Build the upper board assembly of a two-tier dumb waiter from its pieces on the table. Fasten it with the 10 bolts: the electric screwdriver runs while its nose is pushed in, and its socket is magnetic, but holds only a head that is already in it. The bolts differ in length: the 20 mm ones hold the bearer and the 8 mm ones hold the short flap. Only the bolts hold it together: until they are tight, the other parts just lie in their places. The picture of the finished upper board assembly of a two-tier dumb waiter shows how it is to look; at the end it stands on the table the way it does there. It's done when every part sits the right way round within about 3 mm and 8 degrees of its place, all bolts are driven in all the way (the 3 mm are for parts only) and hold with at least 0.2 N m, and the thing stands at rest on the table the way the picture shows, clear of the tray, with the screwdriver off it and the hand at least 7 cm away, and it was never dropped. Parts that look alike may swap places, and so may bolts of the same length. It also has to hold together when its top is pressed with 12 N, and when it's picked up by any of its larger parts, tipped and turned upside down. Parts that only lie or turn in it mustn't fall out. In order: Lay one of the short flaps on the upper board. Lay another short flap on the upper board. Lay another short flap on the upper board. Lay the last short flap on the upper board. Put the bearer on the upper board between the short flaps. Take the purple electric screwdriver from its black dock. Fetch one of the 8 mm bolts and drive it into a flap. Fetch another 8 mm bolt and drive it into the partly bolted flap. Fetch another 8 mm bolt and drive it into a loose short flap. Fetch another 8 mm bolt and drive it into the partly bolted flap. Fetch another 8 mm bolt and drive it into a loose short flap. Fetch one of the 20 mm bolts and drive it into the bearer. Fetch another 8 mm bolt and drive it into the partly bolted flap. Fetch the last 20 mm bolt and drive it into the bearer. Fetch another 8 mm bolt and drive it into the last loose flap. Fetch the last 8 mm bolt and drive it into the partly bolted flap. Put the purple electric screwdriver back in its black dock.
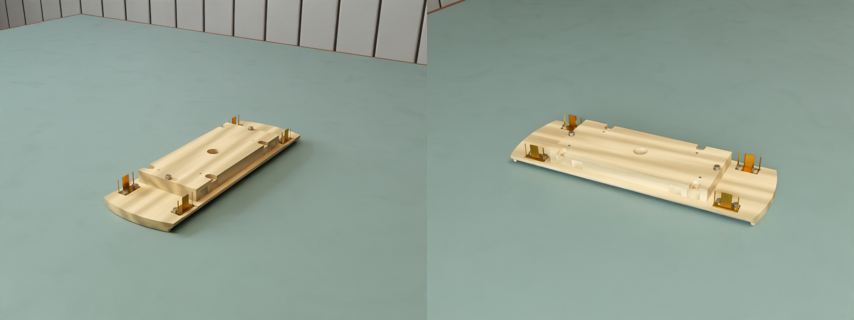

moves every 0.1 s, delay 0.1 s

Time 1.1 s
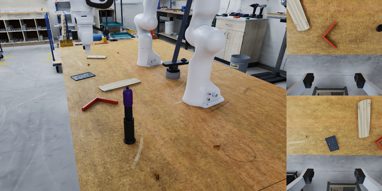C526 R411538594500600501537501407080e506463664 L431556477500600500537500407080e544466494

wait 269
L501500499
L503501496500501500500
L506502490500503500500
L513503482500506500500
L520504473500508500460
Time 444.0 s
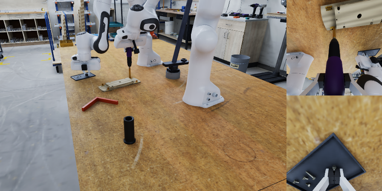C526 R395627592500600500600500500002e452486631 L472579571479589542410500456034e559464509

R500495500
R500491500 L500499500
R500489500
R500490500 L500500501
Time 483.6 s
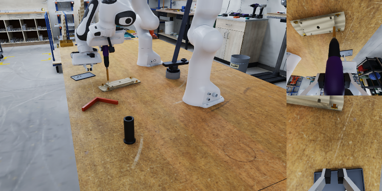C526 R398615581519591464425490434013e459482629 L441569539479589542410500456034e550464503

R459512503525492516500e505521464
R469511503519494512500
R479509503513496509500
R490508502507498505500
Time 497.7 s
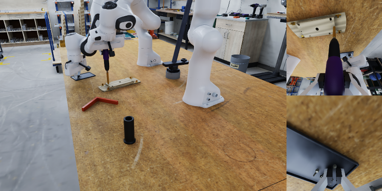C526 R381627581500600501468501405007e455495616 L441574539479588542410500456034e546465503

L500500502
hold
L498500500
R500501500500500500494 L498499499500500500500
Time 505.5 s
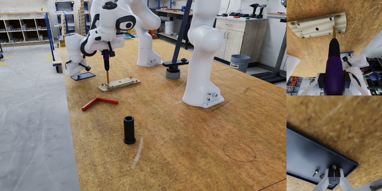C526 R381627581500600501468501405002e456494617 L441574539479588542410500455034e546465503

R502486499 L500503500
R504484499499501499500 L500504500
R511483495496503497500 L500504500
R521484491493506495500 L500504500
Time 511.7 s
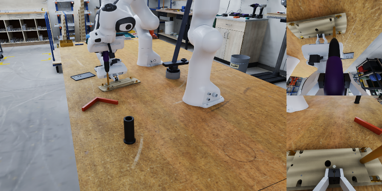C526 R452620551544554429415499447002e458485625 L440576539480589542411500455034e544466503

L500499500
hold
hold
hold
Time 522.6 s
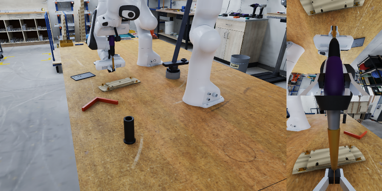C526 R446609568539527412409500459004e453482638 L446560569479588542411500455034e552465507

hold
hold
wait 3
R500500501
R499501503
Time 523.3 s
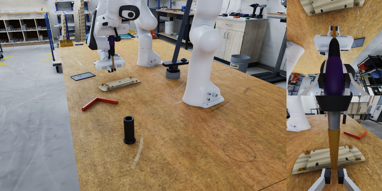C526 R446609568539527412409500459014e453482638 L446560569479588542411500455034e552465507

R497501507 L500498500
R495500512 L501497500
R492499515501500500500 L504498500
R488500517502499502500 L511502501
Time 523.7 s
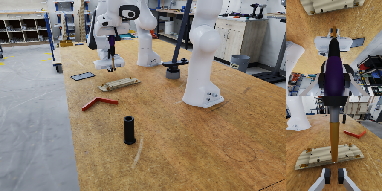C526 R444609572539527412409500459014e453481640 L447560569479588542411500455034e553464507

R482501517505498505500 L520507503
R473503514511497511500 L531512505
R466504510516495516500 L538516506
R458505507521493521500 L541519507
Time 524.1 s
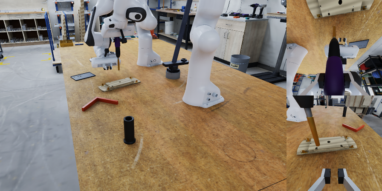C526 R433610579538545419411493455014e456478642 L459565571478588542411499455034e560464508

R452506507526492525500 L539519507
R447505508529490527500 L533516505
R444505509530488526500 L525512503
R444506509530487524500 L515509501
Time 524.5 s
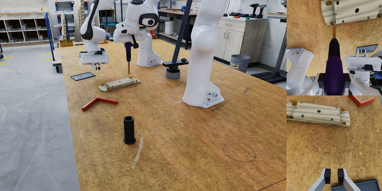C526 R411613583525583451424485437014e461477638 L473572573478588542411499455034e565464508

R448508507529487522500 L508506501
R453511506527487519500e501516468 L503502501
R460513504523488516500
R471514503517492512500 L500499500
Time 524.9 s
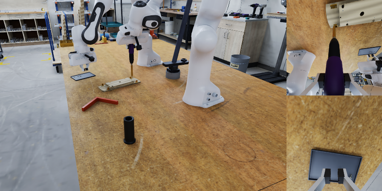C526 R391617587507599490441496419014e460483626 L475574573479588542411500455034e566464508

R483512502511495508500
R493509501
R498506500
R500504500501500501500
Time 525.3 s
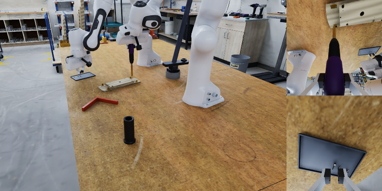C526 R386621588501600500445500417014e459488621 L475574573479588542411500455034e566464508

hold
R500500499
hold
hold
hold
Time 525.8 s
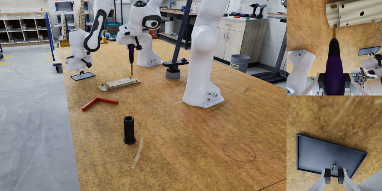C526 R386621587500600501445501417014e460488620 L475574573479588542411500455034e565464508

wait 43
R500503500500501500500 L500501500
R500506500500502500500 L500502500
R500508501 L500504500
R500508500500501500500 L500506500
R501508501500501500500 L500506500
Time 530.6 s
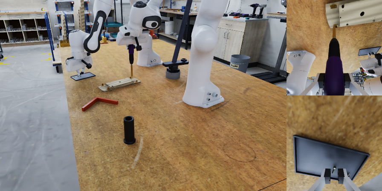C526 R386624588500600501443501418014e458490619 L475575573479588542411500455034e563464509

R501506500 L500504500
R500503500
R500503500 L501501500
L501500501
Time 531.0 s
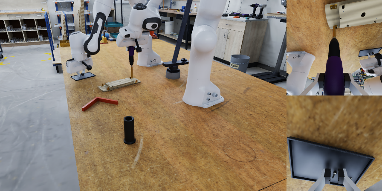C526 R386626588500600501443501418014e458491618 L475577573479588542411500455034e562464509

R501502500 L501501501
R500501500 L499500501
L498500501
L499500500
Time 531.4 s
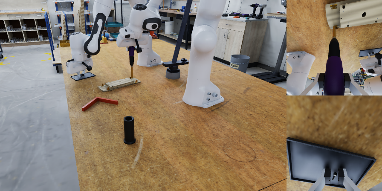C526 R386627588500600501443501418014e457491618 L475577574479588542411500455034e561464509

R500500500500500500493 L500500498
L501500498
hold
L501500501
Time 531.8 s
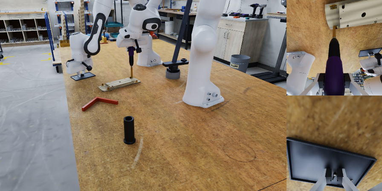C526 R386627588500600501443501418007e457491618 L475578573479588542410500455034e561464509

hold
R500500500500500500497
L499499500
R500499500
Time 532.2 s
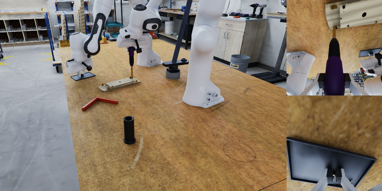C526 R386627588500600501443501418006e457491618 L475578573479588542411500455034e561464510

R500496500500500500507
R501494500
R503493501
R507496503
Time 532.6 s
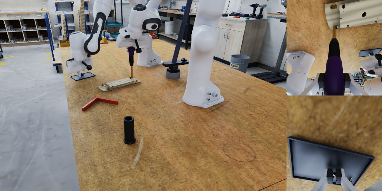C526 R387625588500600501443501418006e458490619 L475578573479588542411500455034e561464510

R509498505
R508502504
R503503501
R500505500
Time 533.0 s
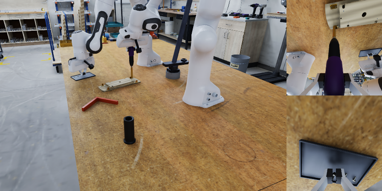C526 R390625589500600501443500418006e459488620 L475578573479588542411500455034e561464510

R499505500
hold
R500502500
hold
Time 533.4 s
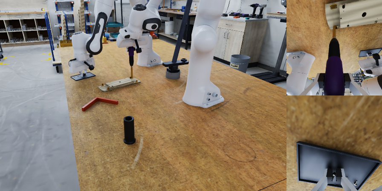C526 R389626589500600501443501418006e459489619 L475578573479588542411500455034e561464510

hold
R500500499
R500500500500500500514
R500500500500500500512
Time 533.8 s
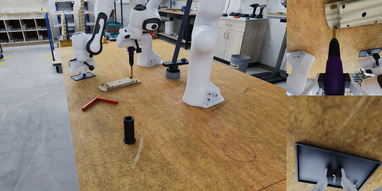C526 R390627589500600501443501418007e459490619 L475578573479588542411500455034e561464510

R500500500
hold
hold
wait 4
R500497500
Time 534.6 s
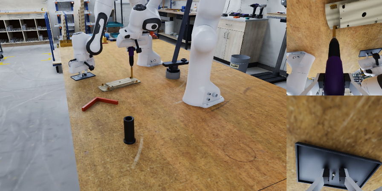C526 R390627589500600501443500418018e459490619 L475578573479588542411500455034e561464510

R499494501500501500500
R497491503500507500500
R494490506500513500490
R492491507500516500500
